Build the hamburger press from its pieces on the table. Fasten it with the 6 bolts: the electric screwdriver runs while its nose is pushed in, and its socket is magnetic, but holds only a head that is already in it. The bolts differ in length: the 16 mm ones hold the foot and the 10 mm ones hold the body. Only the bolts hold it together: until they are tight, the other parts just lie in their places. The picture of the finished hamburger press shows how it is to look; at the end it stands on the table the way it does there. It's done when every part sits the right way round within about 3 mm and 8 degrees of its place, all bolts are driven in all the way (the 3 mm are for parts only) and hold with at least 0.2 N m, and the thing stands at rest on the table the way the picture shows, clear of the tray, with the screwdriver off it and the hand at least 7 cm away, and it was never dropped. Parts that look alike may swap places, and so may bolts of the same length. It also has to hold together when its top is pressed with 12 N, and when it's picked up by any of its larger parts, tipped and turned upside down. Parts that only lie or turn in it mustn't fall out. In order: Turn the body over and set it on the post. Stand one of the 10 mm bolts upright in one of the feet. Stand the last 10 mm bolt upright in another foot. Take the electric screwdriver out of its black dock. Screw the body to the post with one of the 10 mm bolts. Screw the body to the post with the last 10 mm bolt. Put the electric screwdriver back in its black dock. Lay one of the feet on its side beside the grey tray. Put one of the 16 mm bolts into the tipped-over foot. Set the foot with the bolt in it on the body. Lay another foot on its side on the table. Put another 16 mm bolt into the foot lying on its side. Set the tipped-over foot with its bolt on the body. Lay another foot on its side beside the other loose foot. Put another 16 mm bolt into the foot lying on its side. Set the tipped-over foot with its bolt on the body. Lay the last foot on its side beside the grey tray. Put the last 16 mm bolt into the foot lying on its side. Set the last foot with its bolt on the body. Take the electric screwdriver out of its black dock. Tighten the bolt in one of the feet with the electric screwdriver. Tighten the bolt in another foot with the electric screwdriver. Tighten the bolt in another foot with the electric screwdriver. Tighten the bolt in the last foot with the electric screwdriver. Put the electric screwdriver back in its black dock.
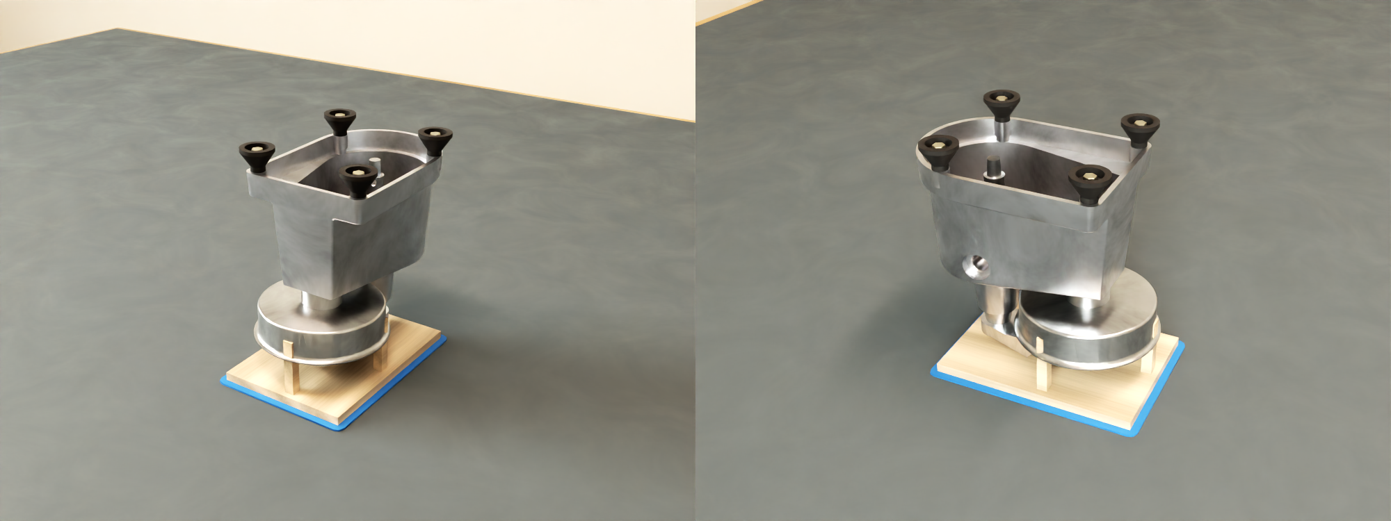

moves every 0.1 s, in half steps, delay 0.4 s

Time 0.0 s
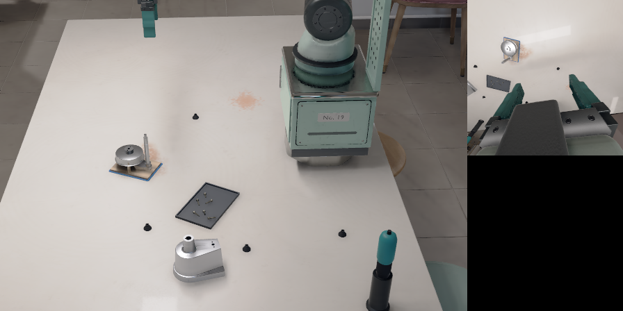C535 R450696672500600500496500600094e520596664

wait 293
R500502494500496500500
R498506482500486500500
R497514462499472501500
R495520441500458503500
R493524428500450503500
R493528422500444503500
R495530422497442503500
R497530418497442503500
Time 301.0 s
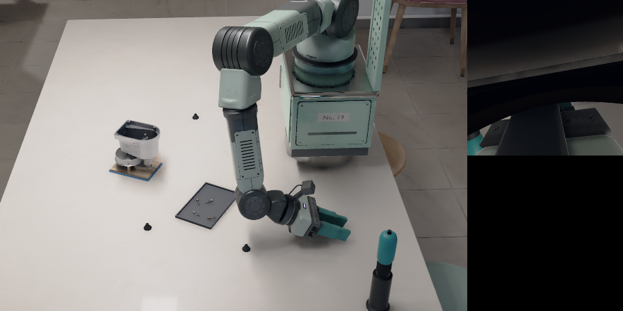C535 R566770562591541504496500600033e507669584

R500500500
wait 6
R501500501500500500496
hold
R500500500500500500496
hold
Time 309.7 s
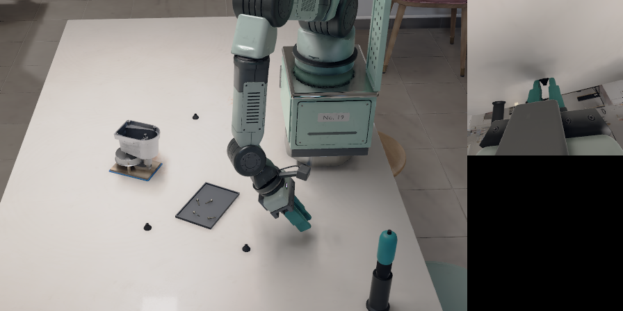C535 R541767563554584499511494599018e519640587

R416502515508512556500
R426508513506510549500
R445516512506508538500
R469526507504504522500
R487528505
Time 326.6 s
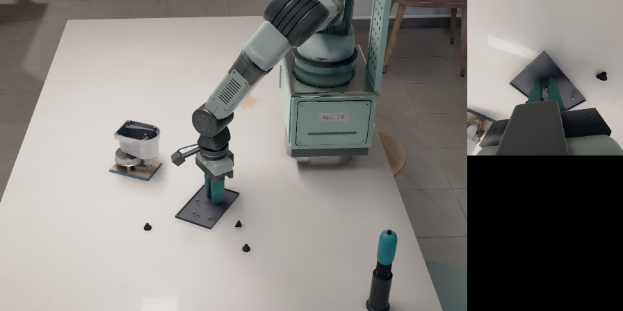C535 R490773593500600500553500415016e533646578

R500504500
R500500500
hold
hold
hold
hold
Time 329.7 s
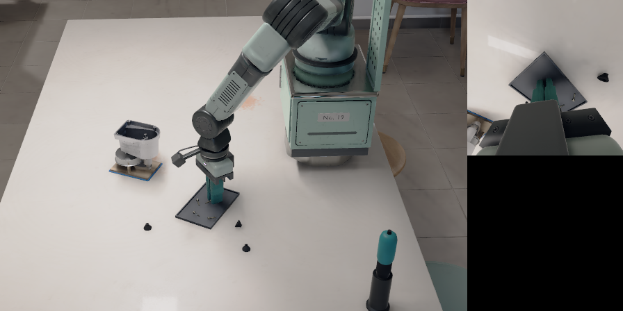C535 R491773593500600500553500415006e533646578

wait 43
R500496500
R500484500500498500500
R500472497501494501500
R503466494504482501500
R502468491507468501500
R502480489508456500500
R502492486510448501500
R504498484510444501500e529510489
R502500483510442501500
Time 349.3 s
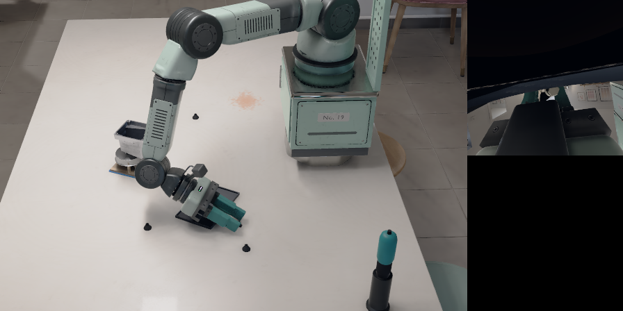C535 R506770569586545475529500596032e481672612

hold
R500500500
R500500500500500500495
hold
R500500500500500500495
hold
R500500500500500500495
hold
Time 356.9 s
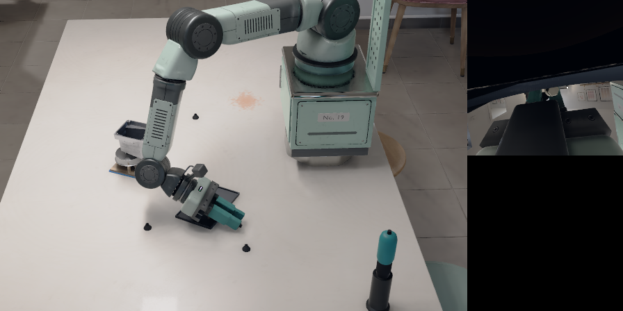C535 R506770569586545475529500596018e481672612

R439458539484462520500
R430466547480456525500
R424472550479452529500
R426474548479452529500
R423472551479452529500
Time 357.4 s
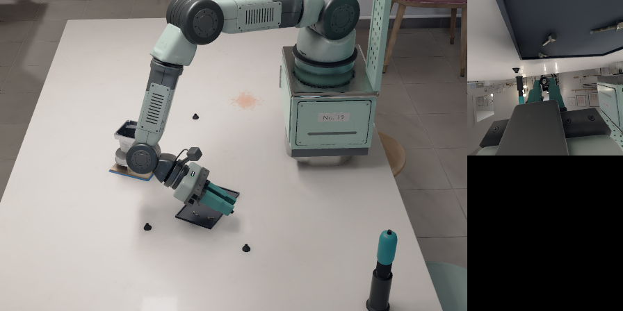C535 R500761572584551483516508598018e482664613

R421472553479452529500
R423472554479452529500
R423472554479452529500
R422472556480452528500e509452522
R422472556480452528500
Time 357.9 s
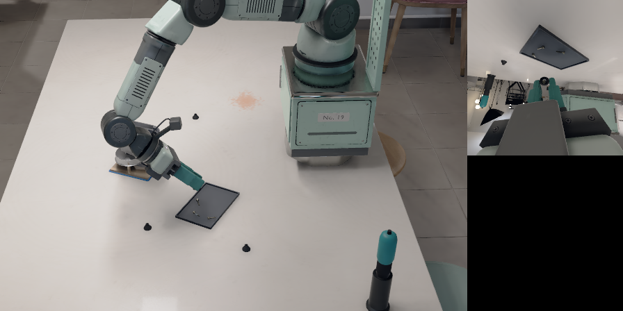C535 R480753585572569504470525592018e483654616

R420470560479452529500
R423470560479454529500
R426470557479454529500
R424470558479452529500
R426468562477452528500
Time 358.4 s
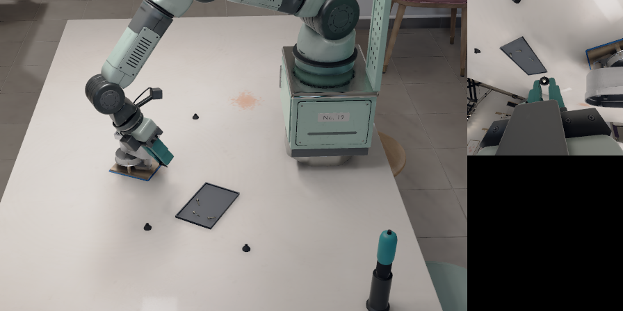C535 R460746600547587515429528564018e484642622

R430470561477454528500
R432470562479454529500
R439478555481458526500
R455498540487470518500
R475518524491484510500
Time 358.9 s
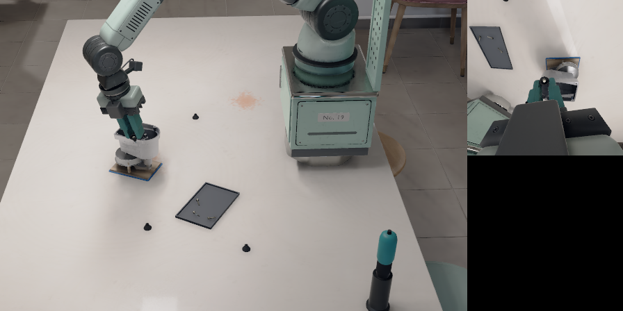C535 R441738615518598510404516525018e486630635

R492526509496492504500
R497522503
hold
hold
R500500500
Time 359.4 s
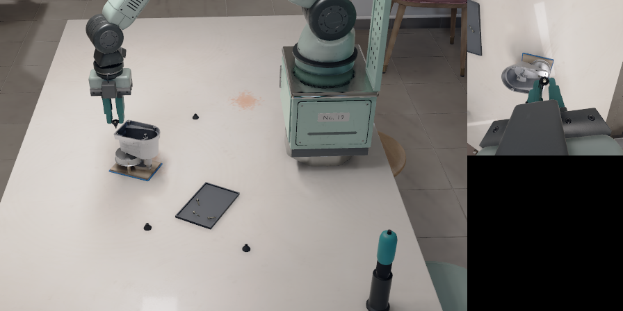C535 R430737625500600500400500497018e486625649

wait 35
R500502500
R499506501
R497508503
R500508503
R501508501
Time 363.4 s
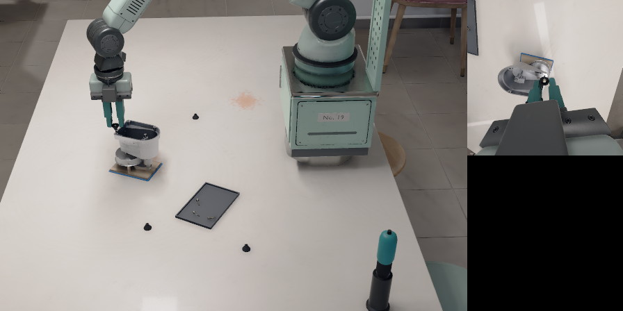C535 R429739625500600500400500496018e485626649

R500508500
R500506500
R500506500
R500506500
R499506499
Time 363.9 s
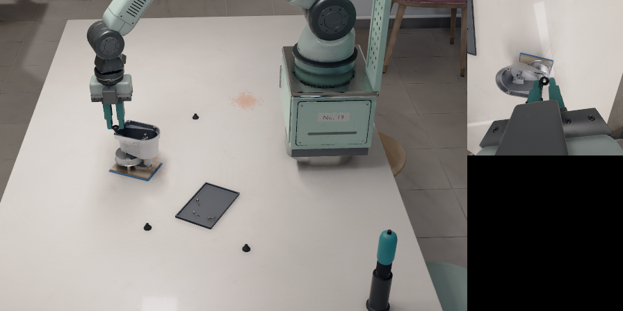C535 R429741626500600500400500496018e485627649

R499504499
R500504500
R500500500
hold
hold
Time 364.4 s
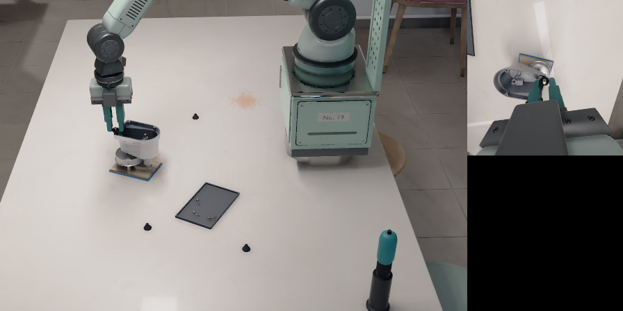C535 R429743626500600500400500496018e484628649

hold
hold
hold
hold
hold
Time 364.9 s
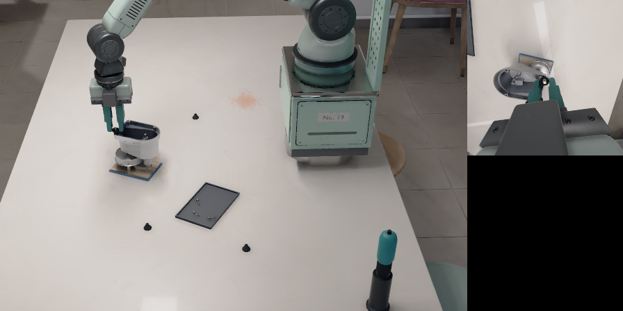C535 R429743626500600500400500496018e484628649

hold
hold
hold
hold
hold
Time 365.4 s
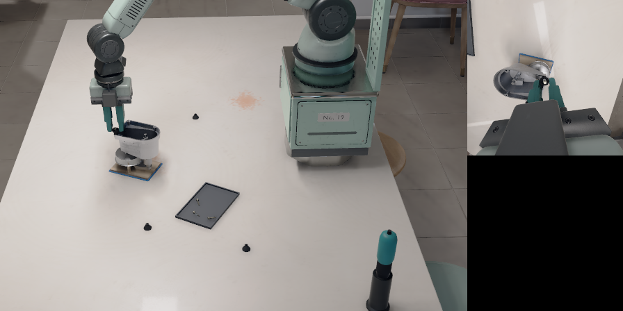C535 R429743626500600500400500496018e484628649

hold
hold
hold
hold
hold
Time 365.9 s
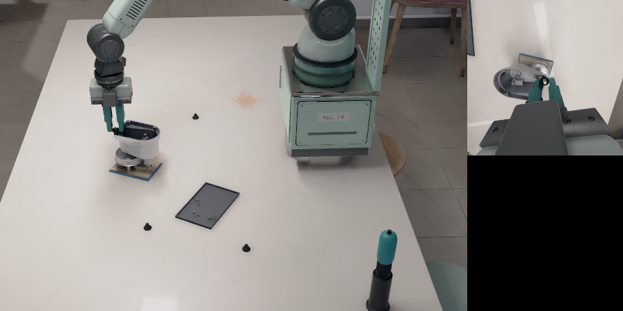C535 R429743626500600500400500496018e484628649

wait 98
R500500500500500500515
R500500500500500500514
hold
hold
hold
R500490500
R500474497501500501500
R504464487509494502500
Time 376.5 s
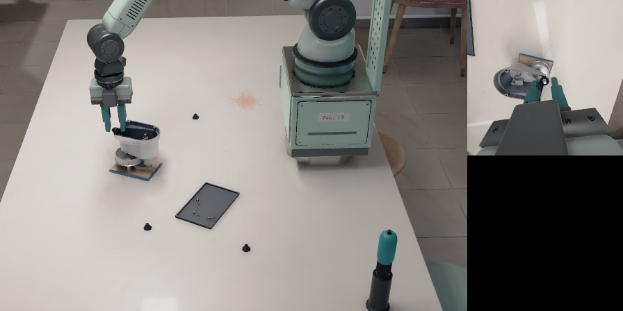C535 R429743626500600500400500496032e484628649

R509464470519484504505
R516480450530474503500
R524500435540468507500
R530520427544464511497
R529528421544462514500
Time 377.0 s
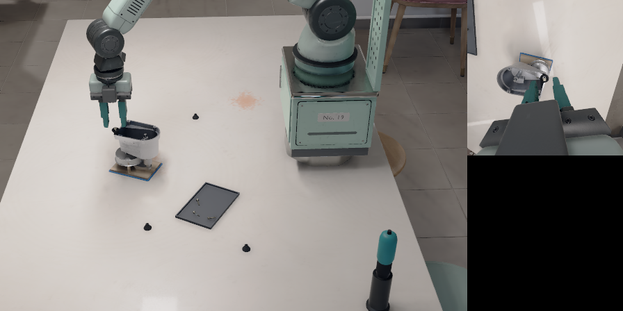C535 R429738625499600502400499495032e486626647

R528534420545462517500
R529538421545462519500
R531540420542462522500
R528536420539462525500
R531540417539462528500
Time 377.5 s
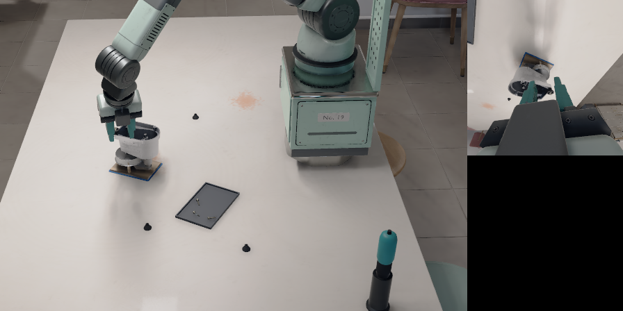C535 R435739609488594533406499467036e493628622

R532544418537462531500
R534550419534464531500
R534554419530464533500
R528556434524470527500
R524558451516478521500
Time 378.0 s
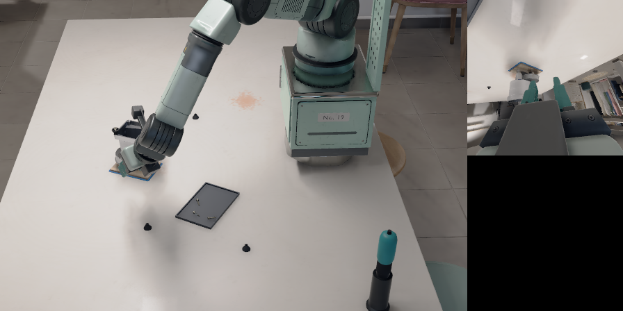C535 R442748588456572554422499437034e508645592

R513548474509488514500
R507538490
R501522499501498501500
R499510501
hold
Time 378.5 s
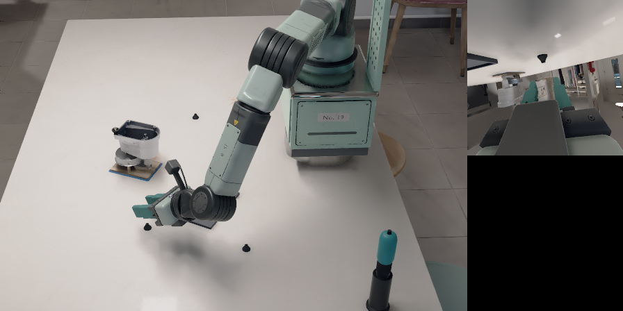C535 R450762570427544552442500418034e526670574

hold
hold
hold
hold
hold
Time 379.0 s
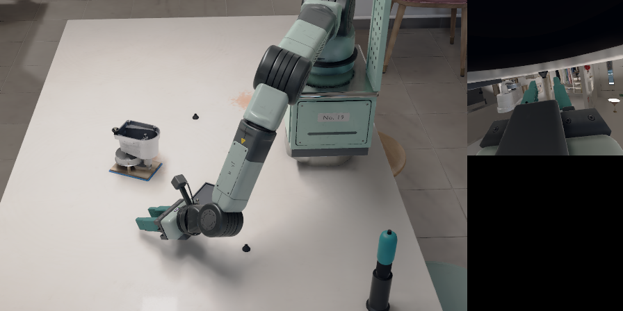C535 R451767569424541551444500417034e527677573

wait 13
R497504500
R497508500
R499510501
R500508500
R500508500
R500508500
R500506500
R500504500
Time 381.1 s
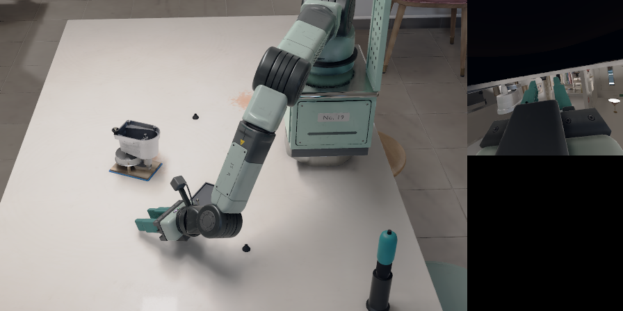C535 R450769569424541551444500417034e527678573

R500504500
R500504500
R500504500
R500504500
R500504500
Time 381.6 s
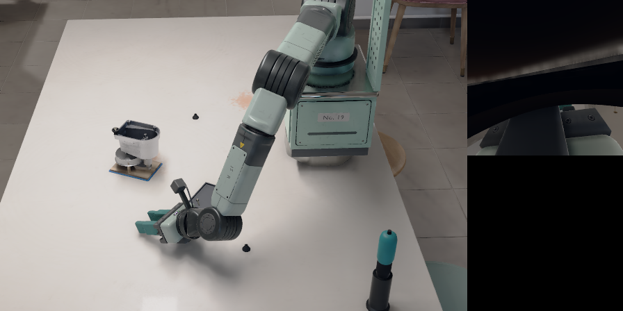C535 R450770569424541551444500417034e527680573

R500500500
hold
hold
hold
hold
hold
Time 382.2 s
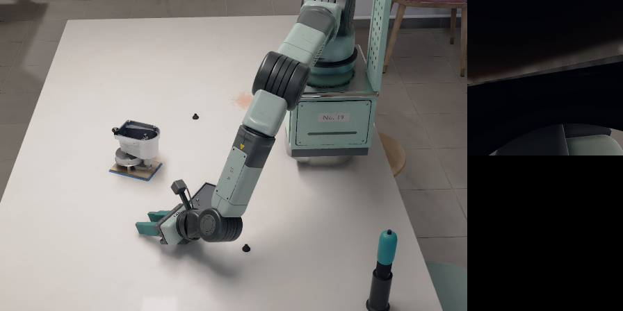C535 R450771569424541551444500417034e527680573

R500500500500500500496
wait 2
R501500499500500500496
hold
R500500500500500500496
hold
R500500500500500500496
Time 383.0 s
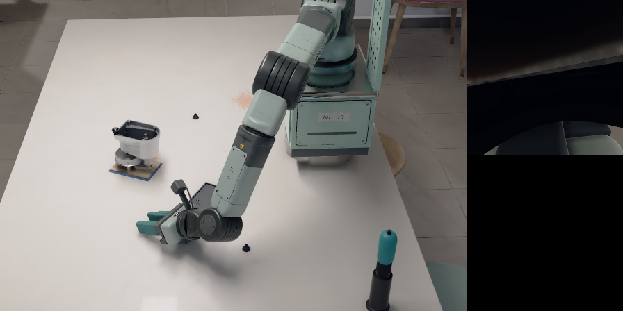C535 R450771569424541551444500417026e527680573

R500500500
R500500500500500500496
hold
hold
hold
